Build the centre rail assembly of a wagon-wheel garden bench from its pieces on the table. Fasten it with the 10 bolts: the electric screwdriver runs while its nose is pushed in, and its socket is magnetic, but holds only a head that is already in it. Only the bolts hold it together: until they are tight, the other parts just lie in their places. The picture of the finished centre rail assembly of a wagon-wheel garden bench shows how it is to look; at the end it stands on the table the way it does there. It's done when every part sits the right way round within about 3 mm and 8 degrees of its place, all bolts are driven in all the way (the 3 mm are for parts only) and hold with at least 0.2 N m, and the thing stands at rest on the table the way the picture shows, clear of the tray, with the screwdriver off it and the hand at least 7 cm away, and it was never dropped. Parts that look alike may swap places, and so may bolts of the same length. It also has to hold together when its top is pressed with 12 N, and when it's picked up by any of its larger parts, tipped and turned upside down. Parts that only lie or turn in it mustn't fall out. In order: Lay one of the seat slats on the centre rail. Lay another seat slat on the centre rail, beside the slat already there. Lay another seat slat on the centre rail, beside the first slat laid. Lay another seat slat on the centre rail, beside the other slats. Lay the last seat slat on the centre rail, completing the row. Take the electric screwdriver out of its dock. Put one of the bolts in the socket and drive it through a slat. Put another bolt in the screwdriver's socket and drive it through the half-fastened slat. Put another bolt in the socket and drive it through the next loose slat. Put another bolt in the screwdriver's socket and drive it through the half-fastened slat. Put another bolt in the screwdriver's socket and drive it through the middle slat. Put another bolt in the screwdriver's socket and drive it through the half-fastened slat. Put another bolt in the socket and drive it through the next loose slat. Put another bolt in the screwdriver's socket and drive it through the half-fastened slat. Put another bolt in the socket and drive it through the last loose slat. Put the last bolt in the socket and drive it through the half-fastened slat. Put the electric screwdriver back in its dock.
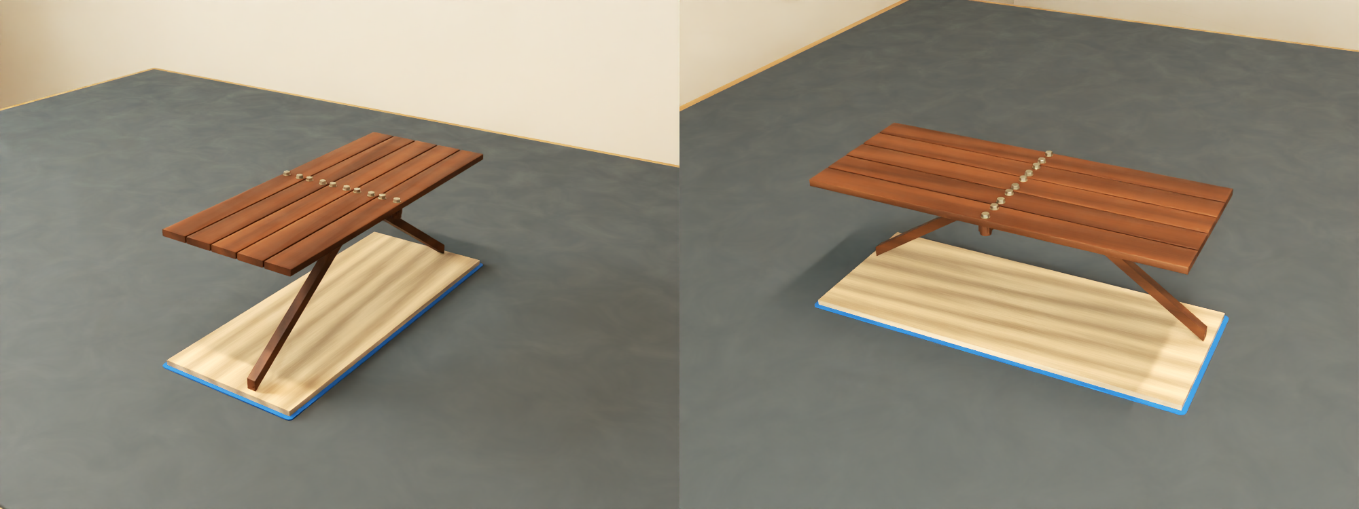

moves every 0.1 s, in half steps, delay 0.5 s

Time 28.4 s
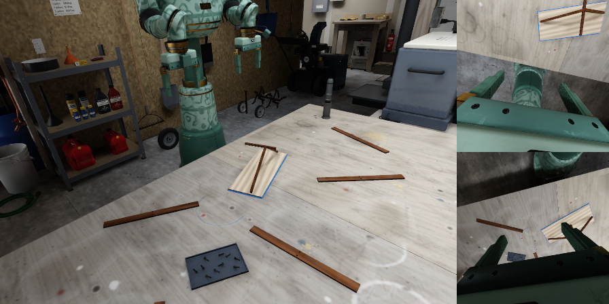C529 R461569480500600500572500570110e427515544 L520568542501600500428500430110e507513613

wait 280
L502502500
L513508498496506499500
L529516497492512499500e546498515
L549526501490516498500e575494522
L570536509491518496500e594488530
L594540519489518496500e607478536
L617540536489516496500e618466546
L639534552489512494500e618452552
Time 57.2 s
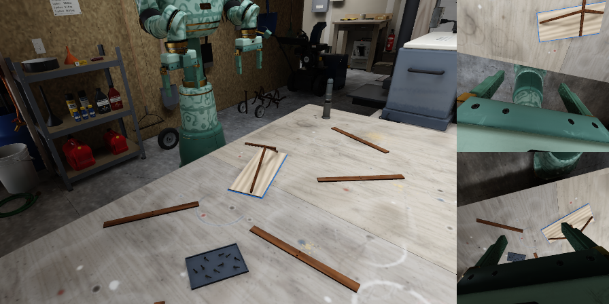C529 R461569480500600500572500570110e427515544 L522569542501600498426499432110e508513614

L653524565489508494500e612444557
R500498502 L659512574489502492500e597438557
L651500575490498490500e582440554
L630490569492496490500e563446546
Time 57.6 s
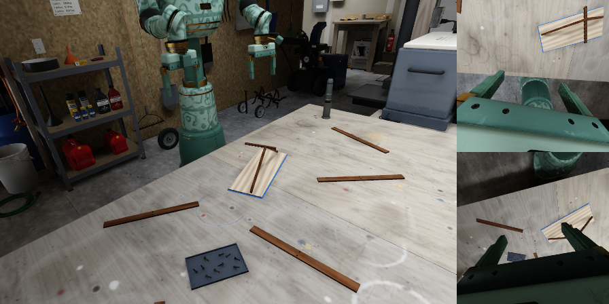C529 R461569480500600500572500570110e427516544 L538577544503600491418497442110e527511619

L594488554494494491500e542460536
L555490532
L522496512
hold
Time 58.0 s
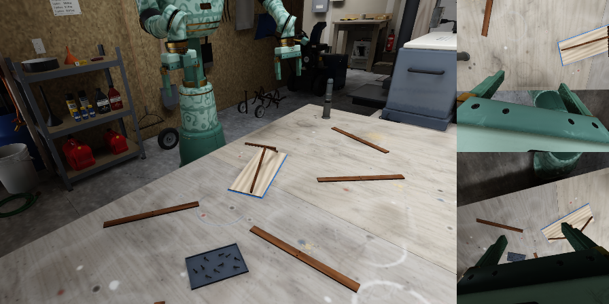C529 R461569480500600500572500570110e427515544 L570582558509598483416498446110e550499630

hold
hold
hold
hold
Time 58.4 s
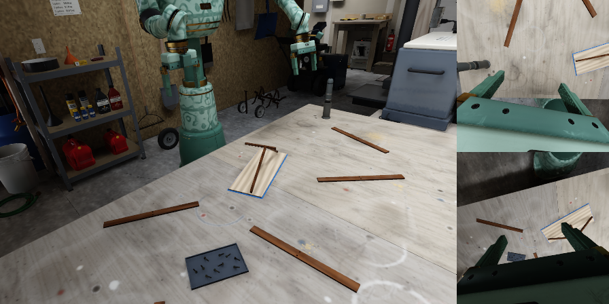C529 R461569480500600499572500570110e427516544 L588580568514597480418500443110e559491638

hold
hold
hold
hold
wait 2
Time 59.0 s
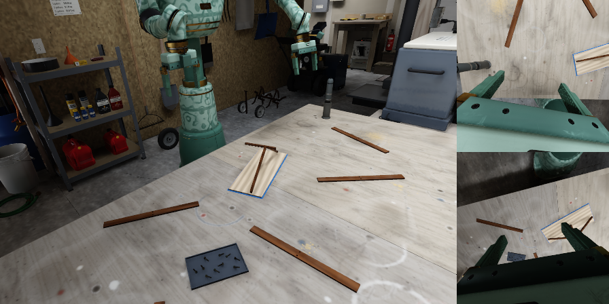C529 R461569480500600500572500570110e427516544 L588580568514597480418500443110e560491638

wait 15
R499500496498494502500
R496500487491482504500
R494502477486468510500
R492502468481456513500
R494498456476444518500e491500492
R495496448473432524500
R501492441468420531500e487500492
R508486436465408538500
